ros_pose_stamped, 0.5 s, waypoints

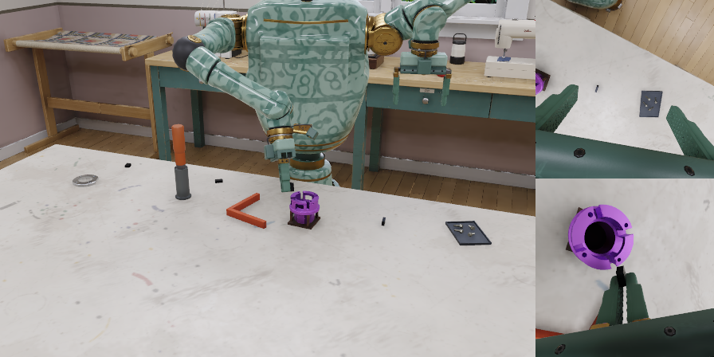R 542 -1 104, 42 16 -90, 84 31 44, 6. L 392 330 306, 0 0 -100, 0 100 0, 110. Base. Camera 1846 183 705, -90 -16 -40, -17 99 -1
right_pose: {position: {x: 0.5417, y: -0.0012, z: 0.1043}, orientation: {x: 0.555, y: 0.800, z: 0.188, w: 0.130}}
right_gripper: {position: 0.0065}
left_pose: {position: {x: 0.3918, y: 0.3296, z: 0.3063}, orientation: {x: 0.000, y: -1.000, z: -0.001, w: 0.000}}
left_gripper: {position: 0.1100}
base: {forward: 0.0000, left: 0.0000, turn_left: 0.000}

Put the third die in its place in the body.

right_pose: {position: {x: 0.5423, y: -0.0003, z: 0.0979}, orientation: {x: 0.556, y: 0.799, z: 0.188, w: 0.131}}
right_gripper: {position: 0.0003}
left_pose: {position: {x: 0.3916, y: 0.3294, z: 0.3064}, orientation: {x: 0.000, y: -1.000, z: -0.001, w: 0.000}}
base: {forward: 0.0003, left: 0.0000, turn_left: 0.000}
